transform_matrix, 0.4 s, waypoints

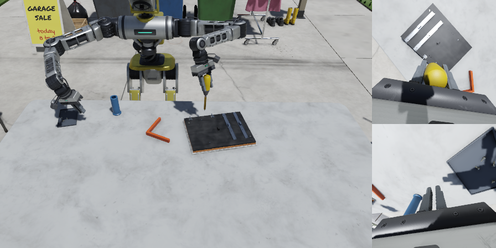R 450 -313 75, -15 32 -93, -29 -92 -27, 9. L 438 327 218, 27 25 -93, 69 -73 0, 37. Base. Camera 1570 228 978, -75 0 -66, -1 100 0
right matrix: 0.945 -0.288 -0.155 0.450 -0.226 -0.918 0.325 -0.313 -0.235 -0.272 -0.933 0.075; gripper: 0.009
left matrix: 0.677 0.686 0.267 0.438 0.640 -0.728 0.247 0.327 0.364 0.004 -0.932 0.218; gripper: 0.037
base: 0.000 0.000 0.000

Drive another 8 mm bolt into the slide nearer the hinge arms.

right matrix: 0.654 -0.755 -0.047 0.444 -0.751 -0.655 0.086 -0.360 -0.096 -0.021 -0.995 0.064; gripper: 0.010
left matrix: 0.658 0.707 0.257 0.433 0.660 -0.707 0.255 0.377 0.362 0.002 -0.932 0.193; gripper: 0.027
